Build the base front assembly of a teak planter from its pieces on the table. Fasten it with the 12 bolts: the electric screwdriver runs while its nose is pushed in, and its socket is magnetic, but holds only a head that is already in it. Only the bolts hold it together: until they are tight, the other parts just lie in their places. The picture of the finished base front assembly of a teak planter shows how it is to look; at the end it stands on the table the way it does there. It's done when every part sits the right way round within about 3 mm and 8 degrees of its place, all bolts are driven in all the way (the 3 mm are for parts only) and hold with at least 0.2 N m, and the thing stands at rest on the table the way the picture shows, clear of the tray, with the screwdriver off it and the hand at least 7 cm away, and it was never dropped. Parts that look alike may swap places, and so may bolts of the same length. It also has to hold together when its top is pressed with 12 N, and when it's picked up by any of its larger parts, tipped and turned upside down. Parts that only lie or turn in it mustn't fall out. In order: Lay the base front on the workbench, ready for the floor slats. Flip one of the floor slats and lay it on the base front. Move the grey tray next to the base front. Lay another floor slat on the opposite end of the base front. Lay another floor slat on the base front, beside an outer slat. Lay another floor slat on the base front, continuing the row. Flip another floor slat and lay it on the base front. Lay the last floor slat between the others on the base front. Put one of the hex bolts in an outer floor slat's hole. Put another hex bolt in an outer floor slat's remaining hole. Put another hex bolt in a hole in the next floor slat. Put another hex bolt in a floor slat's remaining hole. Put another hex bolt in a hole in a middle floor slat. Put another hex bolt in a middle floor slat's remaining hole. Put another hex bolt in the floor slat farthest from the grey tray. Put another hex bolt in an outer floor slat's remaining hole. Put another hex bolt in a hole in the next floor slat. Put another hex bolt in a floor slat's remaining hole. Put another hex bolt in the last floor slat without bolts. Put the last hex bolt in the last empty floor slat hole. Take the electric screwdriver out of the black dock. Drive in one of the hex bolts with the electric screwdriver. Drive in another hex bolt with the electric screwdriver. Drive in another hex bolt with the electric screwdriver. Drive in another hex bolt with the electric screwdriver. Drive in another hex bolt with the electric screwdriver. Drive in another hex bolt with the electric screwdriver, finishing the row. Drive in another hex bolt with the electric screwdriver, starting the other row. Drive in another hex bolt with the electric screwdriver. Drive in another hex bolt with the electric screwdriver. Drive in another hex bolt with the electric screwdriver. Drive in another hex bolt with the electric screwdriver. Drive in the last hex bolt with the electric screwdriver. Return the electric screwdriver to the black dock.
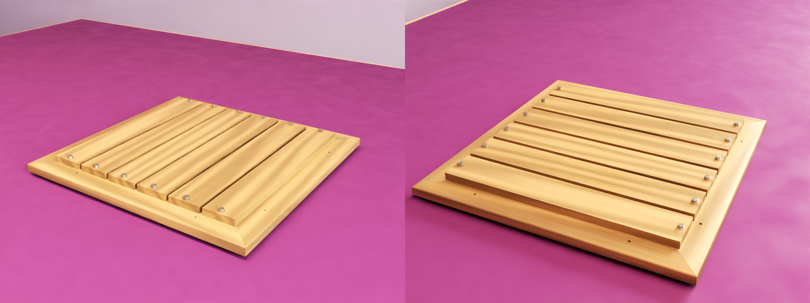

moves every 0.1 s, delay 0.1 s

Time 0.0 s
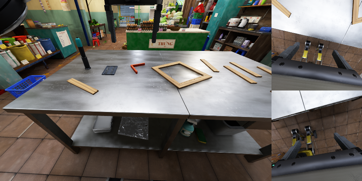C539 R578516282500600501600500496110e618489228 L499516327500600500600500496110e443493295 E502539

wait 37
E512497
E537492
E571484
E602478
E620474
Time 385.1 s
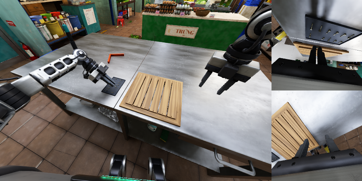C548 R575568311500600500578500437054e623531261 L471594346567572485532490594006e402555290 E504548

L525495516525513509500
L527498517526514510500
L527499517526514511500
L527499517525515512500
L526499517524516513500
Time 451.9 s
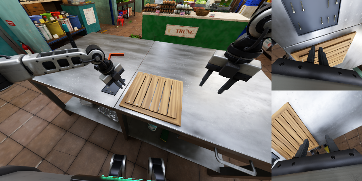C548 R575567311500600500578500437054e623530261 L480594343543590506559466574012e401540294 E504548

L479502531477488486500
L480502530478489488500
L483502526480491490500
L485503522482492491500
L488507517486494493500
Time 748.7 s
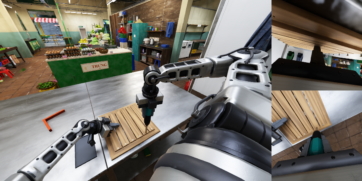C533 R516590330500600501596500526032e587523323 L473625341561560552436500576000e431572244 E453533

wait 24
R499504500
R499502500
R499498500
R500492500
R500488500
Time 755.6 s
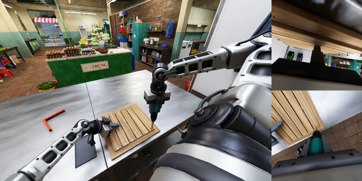C533 R525589335500600502596499526032e590510315 L473625341561560552436500576000e431572244 E453533

R500505499
hold
hold
hold
hold
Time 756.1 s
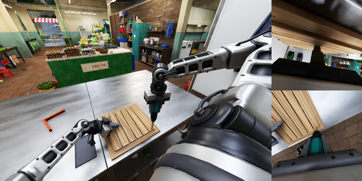C533 R525589335500600502596499526032e590510315 L473625341561560552436500576000e431572244 E453533

hold
hold
R499505500
hold
hold
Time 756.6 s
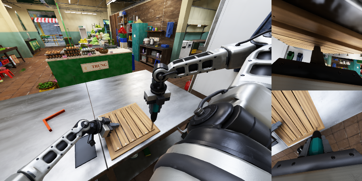C533 R525589335500600501596499526032e590511315 L473625341561560552436500576000e431572244 E453533

R500505499
hold
hold
hold
R499505499
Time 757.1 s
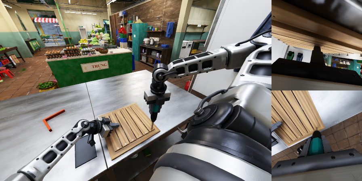C533 R525589335500600502596499526032e590510315 L473625341561560552436500576000e431572244 E453533

hold
R500506499
hold
hold
hold
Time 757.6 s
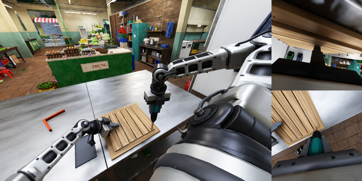C533 R525589335500600502596499526032e590510315 L473625341561560552436500576000e431572244 E453533

R499505500
hold
hold
R500505499
hold
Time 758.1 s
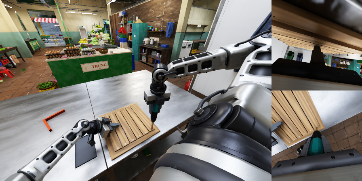C533 R525589335500600501596499526032e590511315 L473625341561560552436500576000e431572244 E453533

R500506499
hold
hold
R499505499
hold
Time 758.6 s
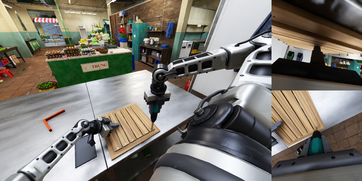C533 R525590335500600502596500526032e590510315 L473625341561560552436500576000e431572244 E453533

hold
R500506499
hold
R500505499
hold
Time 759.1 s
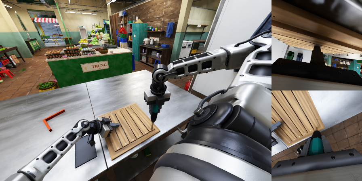C533 R525590335500600502596499526032e590510315 L473625341561560552436500576000e431572244 E453533

hold
R499505499
hold
hold
R500505499
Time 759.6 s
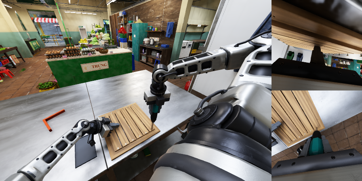C533 R525590335500600502596499526032e590511315 L473625341561560552436500576000e431572244 E453533

R500506499
hold
hold
R499505499
hold
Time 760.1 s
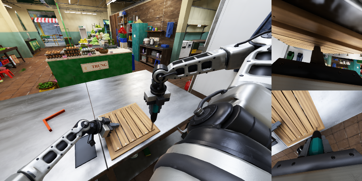C533 R525590335500600502596499527032e590511315 L473625341561560552436500576000e431572244 E453533

hold
hold
hold
hold
hold
hold
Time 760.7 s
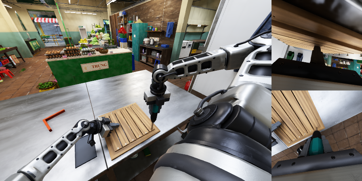C533 R525590335500600502596499526032e590511315 L473625341561560552436500576000e431572244 E453533

hold
hold
hold
hold
hold
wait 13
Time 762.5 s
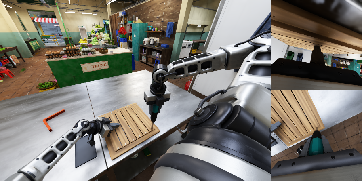C533 R525590335500600502596499526032e590511315 L473625341561560552436500576000e431572244 E453533

hold
hold
hold
hold
hold
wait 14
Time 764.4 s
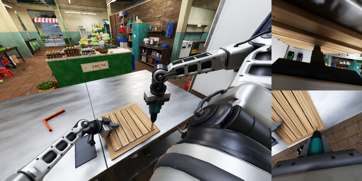C533 R525590335500600502596499526032e590511315 L473625341561560552436500576000e431572244 E453533

hold
hold
hold
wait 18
R500503499
R500500499
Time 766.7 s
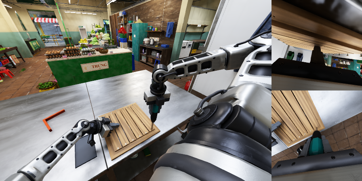C533 R525590335500600502596499526032e590511315 L473625341561560552436500576000e431572244 E453533

R500493499
R499487499
R498484501
R497484506
R494490514500498500500
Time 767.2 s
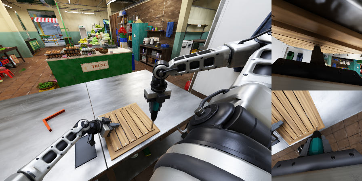C533 R525584335500600500596500526032e591509313 L473625341561560552436500576000e431572244 E453533

R489494523500497500500
R485497532500496500500
R483498538500495500500
R485499537500495500500
R488499534501496500500e477575521
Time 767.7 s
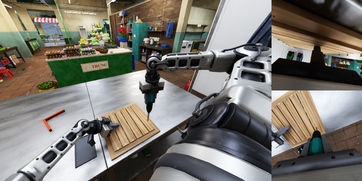C533 R519582348500600500595500532032e587523323 L473625341561560552436500576000e431572244 E453533

R487499534501496500500e470559518
R482498537501495500500e464535519
R480497539500495500500e463517519
R480496541501495500500e465503517
R481496541501495500500e467495515
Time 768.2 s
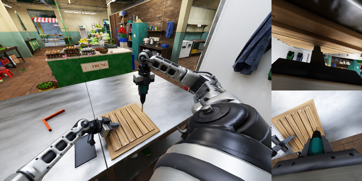C533 R511581367500600499592501539032e571549333 L473624341561560552436500576000e430572244 E453533

R481497541501494500500e467490514
R482497539501494500500e469487513
R484497536502495500500 Le500501500
R489496529502497500500
R493497519
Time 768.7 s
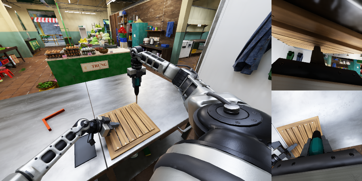C533 R501580388500600500587500549032e550544341 L473624341561560552436500576000e431571244 E453533

R497499510501499500500
hold
hold
R500498501
hold
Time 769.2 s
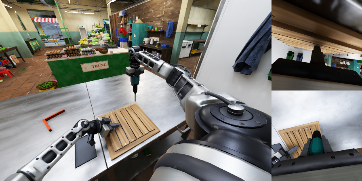C533 R499580392500600500587500550032e548544341 L473625341561560552436500576000e431572244 E453533

hold
hold
hold
hold
hold
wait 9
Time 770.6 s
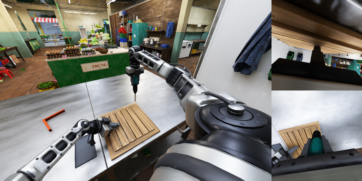C533 R499580392500600500587500550032e548544342 L473625341561560552436500576000e431572244 E453533

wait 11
R499499500
R498500499
R495502497
R491504495
R487506494
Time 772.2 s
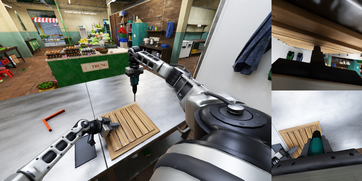C533 R497581391500600500587500550032e547544342 L473625341561560552436500576000e431572244 E453533

R488508494
R492508495
R496505497
R498502499
hold
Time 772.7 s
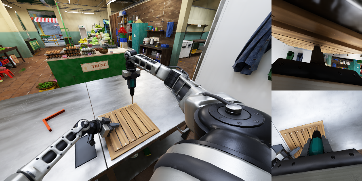C533 R494585389500600500587500550032e546546341 L473625341561560552436500576000e431572244 E453533

hold
hold
hold
hold
hold
R500500501
